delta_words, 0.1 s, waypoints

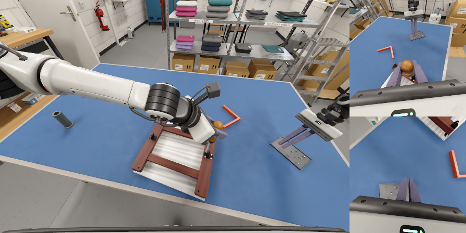R 502 520 285, -44 89 -13, -32 -1 95, 8. L 150 351 246, 67 70 23, 33 0 -95, 35. Base. Camera 575, 0 75 66, 100 0 0

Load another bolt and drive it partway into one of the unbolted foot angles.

R right 15 down 22 away 1 ccw 1 tipright 3 open 1 L down 2 tipaway 0 close 35 B500500501
